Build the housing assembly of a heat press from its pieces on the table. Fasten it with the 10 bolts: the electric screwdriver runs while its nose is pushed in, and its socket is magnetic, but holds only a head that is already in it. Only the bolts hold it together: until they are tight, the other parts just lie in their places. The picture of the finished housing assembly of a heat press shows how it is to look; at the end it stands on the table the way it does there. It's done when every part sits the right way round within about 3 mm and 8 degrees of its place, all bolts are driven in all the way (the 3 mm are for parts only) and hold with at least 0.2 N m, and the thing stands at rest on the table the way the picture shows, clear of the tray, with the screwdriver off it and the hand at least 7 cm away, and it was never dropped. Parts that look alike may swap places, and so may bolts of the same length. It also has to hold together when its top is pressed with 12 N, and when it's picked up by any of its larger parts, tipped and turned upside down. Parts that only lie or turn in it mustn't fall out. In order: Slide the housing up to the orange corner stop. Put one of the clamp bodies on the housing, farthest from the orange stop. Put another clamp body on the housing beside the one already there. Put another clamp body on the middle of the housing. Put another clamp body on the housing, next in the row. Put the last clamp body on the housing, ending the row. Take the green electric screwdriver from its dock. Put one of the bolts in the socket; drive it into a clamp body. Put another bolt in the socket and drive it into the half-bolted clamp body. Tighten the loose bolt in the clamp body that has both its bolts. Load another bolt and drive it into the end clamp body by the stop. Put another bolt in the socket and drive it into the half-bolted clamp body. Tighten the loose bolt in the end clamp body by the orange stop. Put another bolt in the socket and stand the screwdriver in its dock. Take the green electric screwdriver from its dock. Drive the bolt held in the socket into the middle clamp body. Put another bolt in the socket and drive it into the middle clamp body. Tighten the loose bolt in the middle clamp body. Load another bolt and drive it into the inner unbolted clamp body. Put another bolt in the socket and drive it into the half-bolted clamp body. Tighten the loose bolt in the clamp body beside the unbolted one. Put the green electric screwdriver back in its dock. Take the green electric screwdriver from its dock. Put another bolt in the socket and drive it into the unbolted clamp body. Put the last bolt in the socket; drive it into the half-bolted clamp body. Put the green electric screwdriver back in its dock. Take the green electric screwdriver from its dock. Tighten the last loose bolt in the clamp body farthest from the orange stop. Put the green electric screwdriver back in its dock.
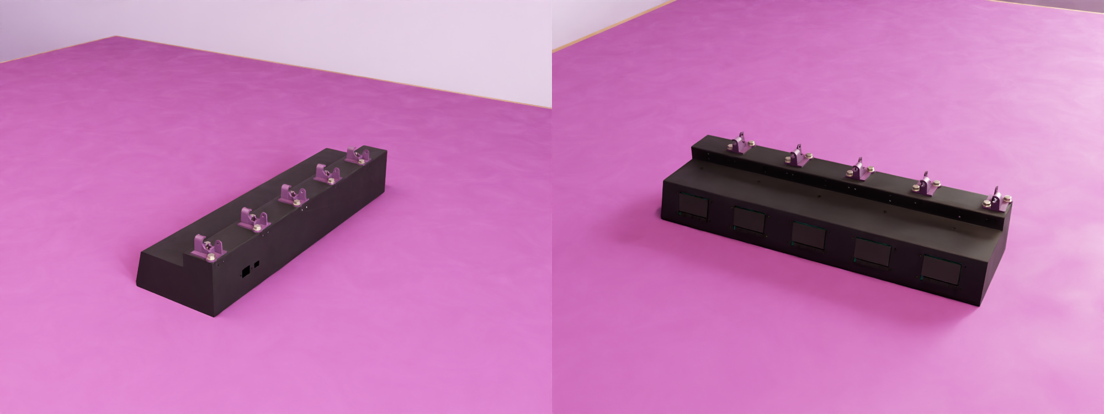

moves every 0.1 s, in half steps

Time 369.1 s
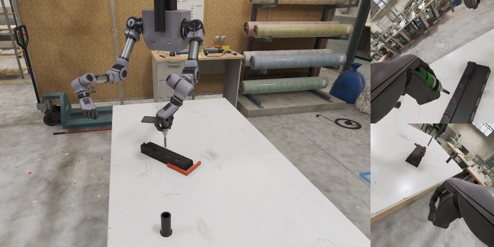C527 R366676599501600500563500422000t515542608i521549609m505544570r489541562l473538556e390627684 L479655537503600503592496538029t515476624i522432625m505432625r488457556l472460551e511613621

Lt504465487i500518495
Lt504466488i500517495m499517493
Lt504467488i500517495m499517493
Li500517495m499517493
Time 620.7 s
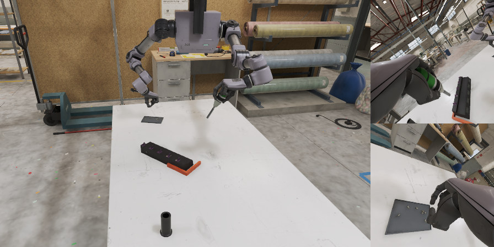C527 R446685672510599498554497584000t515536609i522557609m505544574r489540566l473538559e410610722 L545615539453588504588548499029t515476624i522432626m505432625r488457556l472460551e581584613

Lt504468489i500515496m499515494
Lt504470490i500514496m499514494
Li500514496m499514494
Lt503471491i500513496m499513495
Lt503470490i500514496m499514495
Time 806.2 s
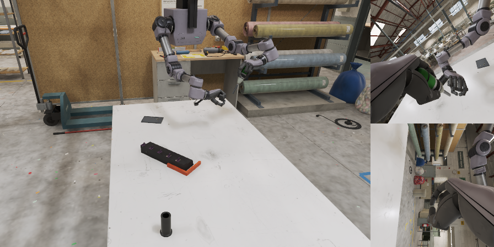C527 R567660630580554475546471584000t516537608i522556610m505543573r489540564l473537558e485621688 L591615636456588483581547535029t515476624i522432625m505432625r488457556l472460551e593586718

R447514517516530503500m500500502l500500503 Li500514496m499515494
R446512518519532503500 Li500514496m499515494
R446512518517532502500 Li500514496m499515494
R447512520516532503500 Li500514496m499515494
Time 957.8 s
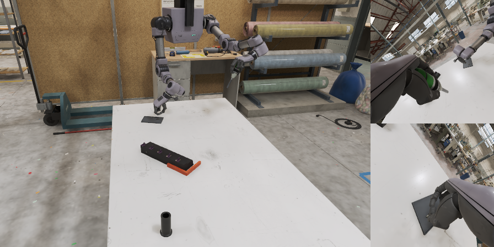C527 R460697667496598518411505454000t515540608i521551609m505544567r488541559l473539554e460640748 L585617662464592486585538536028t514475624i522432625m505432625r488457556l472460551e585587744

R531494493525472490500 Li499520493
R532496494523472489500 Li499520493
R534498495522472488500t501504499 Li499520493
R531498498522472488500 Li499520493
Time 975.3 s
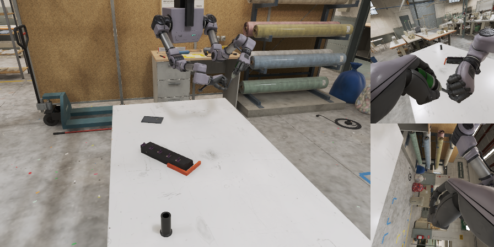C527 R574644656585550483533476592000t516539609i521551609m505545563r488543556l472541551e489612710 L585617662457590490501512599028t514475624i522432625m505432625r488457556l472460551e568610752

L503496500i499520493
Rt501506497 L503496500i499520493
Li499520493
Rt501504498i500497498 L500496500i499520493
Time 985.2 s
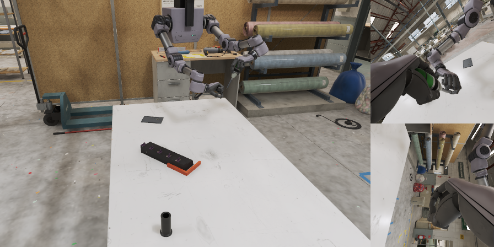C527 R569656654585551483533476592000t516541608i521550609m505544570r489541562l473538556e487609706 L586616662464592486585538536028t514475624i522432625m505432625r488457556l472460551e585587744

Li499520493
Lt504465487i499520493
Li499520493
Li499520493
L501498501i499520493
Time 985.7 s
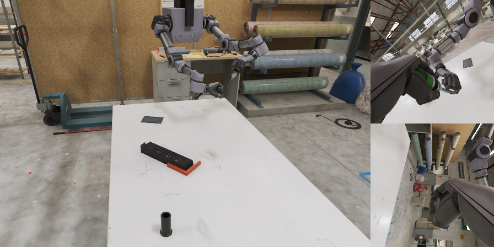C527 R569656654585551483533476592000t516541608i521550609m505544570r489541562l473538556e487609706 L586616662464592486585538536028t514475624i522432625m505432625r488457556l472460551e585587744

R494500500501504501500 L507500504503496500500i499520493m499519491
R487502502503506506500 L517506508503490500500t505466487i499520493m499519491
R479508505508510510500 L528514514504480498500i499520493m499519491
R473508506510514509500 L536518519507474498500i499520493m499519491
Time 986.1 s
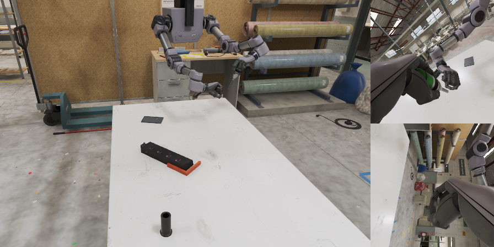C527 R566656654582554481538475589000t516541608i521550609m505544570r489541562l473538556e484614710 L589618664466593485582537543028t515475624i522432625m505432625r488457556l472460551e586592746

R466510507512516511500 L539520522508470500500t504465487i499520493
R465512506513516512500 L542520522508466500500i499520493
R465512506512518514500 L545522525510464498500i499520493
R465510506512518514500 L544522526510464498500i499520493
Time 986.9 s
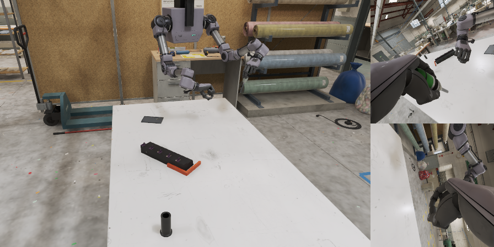C527 R550662657563573474564470570000t516541608i521550609m505544570r489541562l473538556e473628723 L608628675475596484550527583028t515475624i522432625m505432625r488457556l472460551e589612763

R465510503512518514500 L541518526510466498500i499520493
R466508505512518514500 L541518526510466498500t504465487i499520493
R466510507512518514500 L545520527510466498500i499520493
R468510506513518512500 L547520526510466498500i499520493
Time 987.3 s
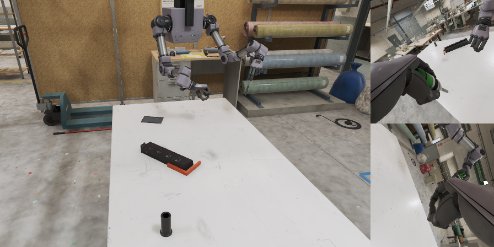C527 R542664658551582474576471558000t516541608i521550609m505544570r489541562l473538556e469632727 L618633681480597485527520594028t514475624i522432625m505432625r488457556l472460551e590617771

R466508505513516512500 L545520527510464498500i499520493
R466508502514516515500 L542522528510464498500t505466487i499520493
R468510503514518515500 L540522525510466498500i499520493m499519491
R466512505512518514500 L539522522510466498500i499520493m499519491
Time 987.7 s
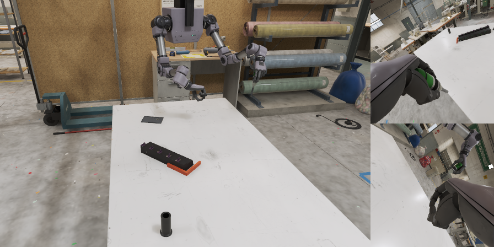C527 R534667659539589477586474544000t516541608i521550609m505544570r489541562l473538556e465634730 L627638687485598488501512599028t514475624i522432625m505432625r488457556l472460551e590621776

R465512503512518514500 L541524523510466498500i499520493
R465512503514516515500 L542524525508466497500i499520493
R466512502514518515500 L545522527511466497500i499520493
R469510502512518514500 L544520526511466497500i499520493
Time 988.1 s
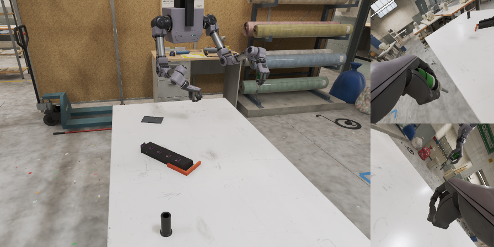C527 R525670660527595481593480530000t516541608i521550609m505544570r489541562l473538556e462635733 L636644693489599492475505597028t515475624i522432625m505432625r488457556l472460551e589623779

R467510500512518514500 L545520525510464498500i499520493
R466510502513516512500 L545520522510466498500i499520493
R466512502514516515500 L547520523511466497500i499520493
R465512500514518515500 L545518525510466498500i499520493
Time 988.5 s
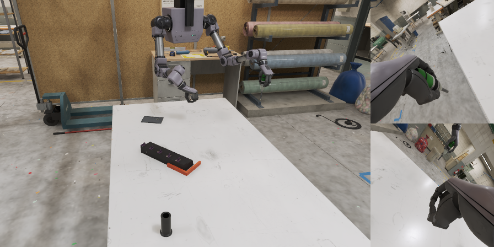C527 R517672661515598488598487516000t516541608i521550609m505544570r489541562l473538556e459636734 L646648698491600497451499587028t515475624i522432625m505432625r488457556l472460551e590624780

R463512502512518514500 L545520525510464498500i499520493
R463512505512516514500 L542522525510466498500i499520493
R468512503512516514500 L539520522510468498500i499520493
R473508503511514512500 L536516519508472497500i499520493
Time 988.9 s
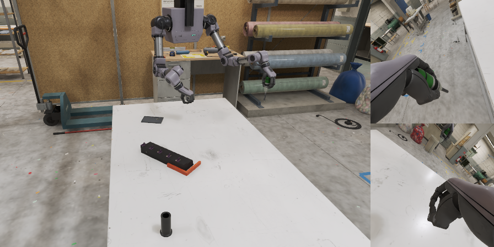C527 R509675662504600496600496502000t516541608i521550609m505544570r489541562l473538556e456636734 L656653704492600502430493572028t515475624i522432625m505432625r488457556l472460551e591623780

R482506502509510508500 L526510513506480497500i499520493
R487504499504506504500 L513506506504488498500i499520493
R493502499 Li499520493
Li499520493
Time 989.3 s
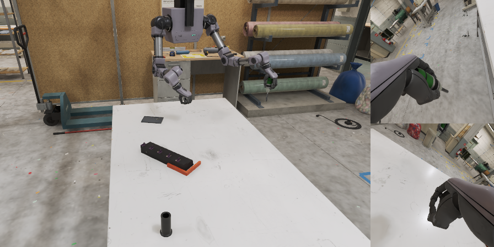C527 R506676662500600500600500497000t516541608i521550609m505544570r489541562l473538556e455636734 L659655706493600504423492563028t515475624i522432625m505432625r488457556l472460551e591622779

Li499520493
Li499520493
Li499520493
Li499520493
Li499520493
Li499520493 B500500499
Lt504466487i499520493 B503499494
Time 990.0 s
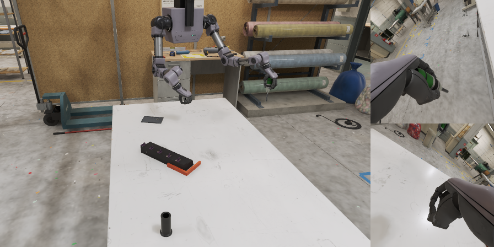C527 R506676662500600500600500497000t516541608i521550609m505544570r489541562l473538556e455636735 L659655706493600504423492564028t515475624i522432625m505432625r488457556l472460551e591622779

Li499520493 B508496486
Li499520493 B513494476
Li499520493 B517491466
Li499520493 B521489457
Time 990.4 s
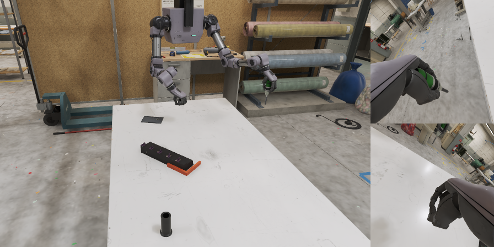C527 R495676655500600500599500489000t516541608i521550609m505544570r489541562l473538556e451636732 L651655686493600505429492570028t514475624i522432625m505432625r488457556l472460551e590622767

Li499520493 B525487449
Li499520493 B530484440
L500496497i499520493 B533482434
Li499520493 B535480429
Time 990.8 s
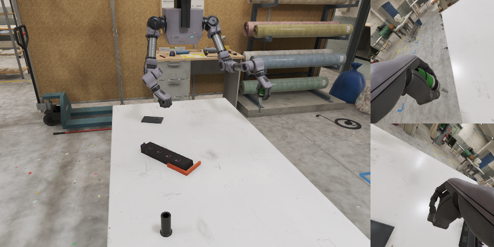C527 R468676643500600500596500471000t516541608i521550609m505544570r489541562l473538556e439636727 L627655645494600506443492582028t514475624i522432625m505432625r488457556l472460551e583622738

Li499520493 B537479424
Li499520493 B539479421
Li499520493 B539479421
Li499520493 B540478418
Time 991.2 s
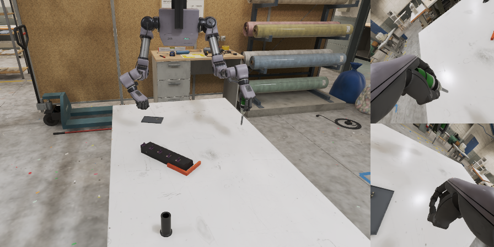C527 R431676636500600500586500449000t516541608i521550609m505544570r489541562l473538556e423636724 L586655600496600507464492593028t514475624i522432625m505432625r488457556l472460551e565622701

Li499520493 B539478420
R499500501501500501500 Li499520493 B539478421
Li499520493 B537479424
Li499520493 B535481429
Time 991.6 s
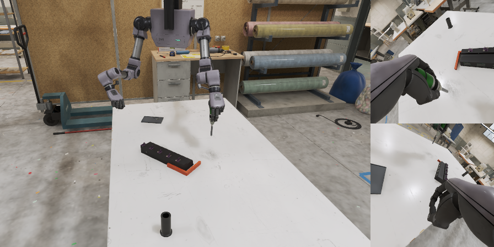C527 R393675637500600500572500430000t516541608i521550609m505544570r489541562l473538556e406636725 L535655566498600508487492599028t514475624i522432625m505432625r488457556l472460551e538622669

R503502503 Li499520493 B533482433
Li499520493 B529484442
Li499520493 B526486448
Li499520493 B522489456
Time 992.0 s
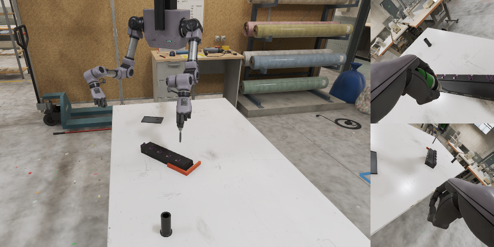C527 R366675644500600501559500419000t516541608i521550609m505544570r489541562l473538556e393636728 L494655549499600508504492600028t514475624i522432625m505432625r488457556l472460551e513622649

Li499520493 B517491465
Li499520493 B513494473
Li499520493 B508496484
Li499520493
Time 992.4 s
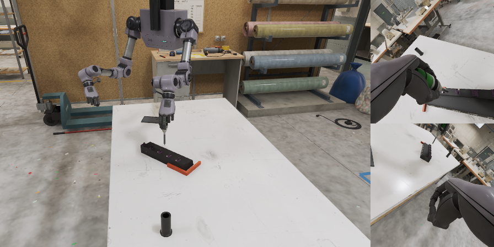C527 R355676648500600501553500415000t516541608i521550609m505544570r489541562l473538556e388636730 L477655544500600508511492599028t514475624i522432625m505432625r488457556l472460551e500622641

Li499520493
Li499520493
Li499520493
Li499520493
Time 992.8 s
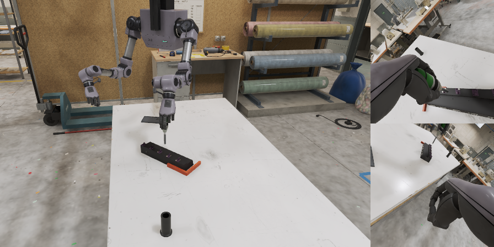C527 R356676648500600501553501415000t516541608i521550609m505544570r489541562l473538556e388636730 L477655545500600508510492599028t514475624i522432625m505432625r488457556l472460551e501622641

Li499520493
Li499520493
Li499520493
Li499520493
Li499520493
Li499520493
Li499520493
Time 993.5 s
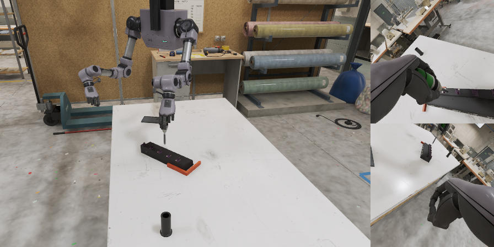C527 R356676648500600501553501415000t516541608i521550609m505544570r489541562l473538556e388636730 L477655545500600508510492599028t514475624i522432625m505432625r488457556l472460551e501622641

Li499520493
Li499520493
Li499520493
Li499520493
Li499520493
Li499520493
Li499520493
Li499520493
Li499520493
Li499520494
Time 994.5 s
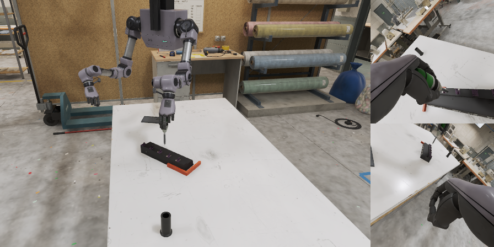C527 R356676648500600501553501415000t516541608i521550609m505544570r489541562l473538556e388636730 L477655545500600508510492599028t514475624i522432625m505432625r488457556l472460551e501622641

Li499520494
Li499520493
Lt504467488i499519493m499519491
Lt504468489i499519494
Li499519494m499518492
Li499519494m499518492
Lt504469489i499519494m499518492
Li500518494m499518492
Lt504470490i500518494m499518492
Li500518494m499518492
Li500518494m499518492
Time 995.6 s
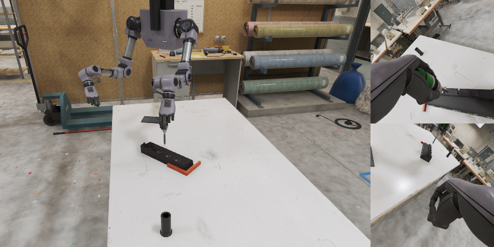C527 R356676648500600501553501415000t516541608i521550609m505544570r489541562l473538556e388636730 L477655545500600508510492599028t515475624i522432625m505432625r488457556l472460551e501622641

Li500518494m499518492
Li500518494m499518492
Lt504469489i500518494m499518492
Li499519494m499518492
Lt504468489i499519494m499518492
Lt504468488i499519493m499519491
Li499519493
Li499519494
Lt504467487i499520493
Lt504466487i499520493
Li499520493
Li499520493
Li499520493
Lt504467488i499520493
Li499520493
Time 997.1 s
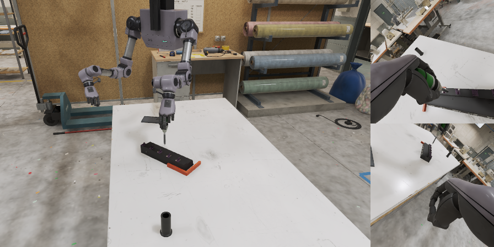C527 R356676648500600501553501415000t516541608i521550609m505544570r489541562l473538556e388636730 L477655545500600508510492599028t514475624i522432625m505432625r488457556l472460551e501622641

Li499519493m499519491
Lt504468488i499519493m499519491
Li499519494
Li499519493m499519491
Lt504467487i499520493
Lt504467488i499520494
Li499520494
Li499520493
Li499520493
Lt504469489i499519494
Li499518494m499518492
Li500518494m499518492
Lt504470490i500518494m499518492
Li500518494m499518492
Li500518494m499518492
Li500518494m499518492
L497502500t503470490i500518494m499518492
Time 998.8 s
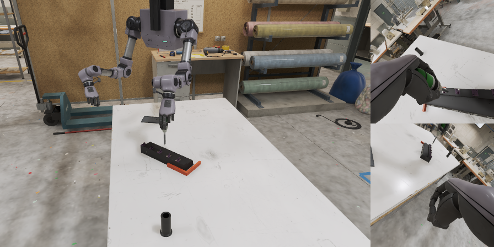C527 R356676648500600501553501415000t516541608i521550609m505544570r489541562l473538556e388636730 L477655545500600508510492599028t515475624i522432625m505432625r488457556l472460551e501622641

L494510503i500518494m499518492
L488524508t504469489i500518494m499518492
L482534508i499518494m499518492
L481536507i499519494m499518492
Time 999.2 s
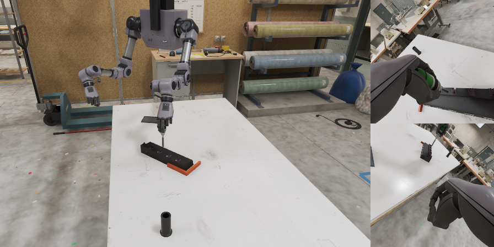C527 R356676648500600501553501415000t516541608i521550609m505544570r489541562l473538556e388636730 L474662546500600508510492599028t514475624i522432625m505432625r488457556l472460551e499623643

L488532505t504468489i499519494
L494524503t504468488i499519493m499519491
L499514501i499519493
Li499519494
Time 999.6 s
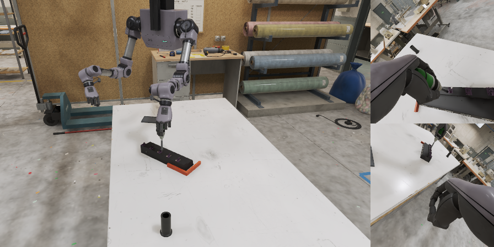C527 R356676648500600501553501415000t516541608i521550609m505544570r489541562l473538556e388636730 L473666547500600508510492599028t514475624i522432625m505432625r488457556l472460551e498624645

L499498499t504467488i499519493m499519491
Lt504466487i499520493
Li499520493
Li499520493
Lt504467488i499520493
Li499520493
Li499519493
Li499519493m499519491
Li499519493m499519491
Li499519494
Li499520494
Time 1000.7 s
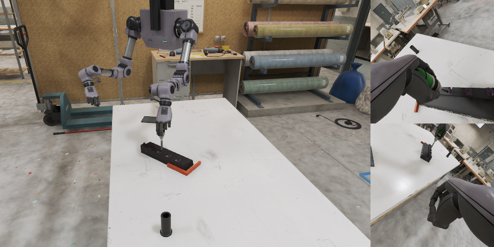C527 R356676648500600501553501415000t516541608i521550609m505544570r489541562l473538556e388636730 L473666547500600508510492599028t514475624i522432625m505432625r488457556l472460551e497624645

Li499520494
Li499520493
Li499519493m499519491
Lt504468489i499519494
Lt504469489i499518494m499518492
Li499518494m499518492
Li499518494m499518492
Li499518494m499518492
Li499518494m499518492
Li499518494m499518492
Li499518494m499518492
Li499518494m499518492
Li499518494m499518492
Li499518494m499518492
Li499518494m499518492
Li499518494m499518492
Li499518494m499518492
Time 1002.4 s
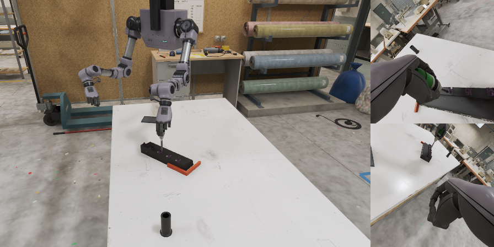C527 R356676648500600501553501415000t516541608i521550609m505544570r489541562l473538556e388636730 L473666547500600508510492599028t514475624i522432625m505432625r488457556l472460551e497624645

Li499518494m499518492
Li499518494m499518492
Li499518494m499518492
Li499518494m499518492
Li499518494m499518492
Li499518494m499518492
Li499518494m499518492
Li499518494m499518492
Li499518494m499518492
Li499518494m499518492
Li499518494m499518492
Li499518494m499518492
Li499518494m499518492
Li499518494m499518492
Li499518494m499518492
Li499518494m499518492
Li499518494m499518492
Li499518494m499518492
Li499518494m499518492
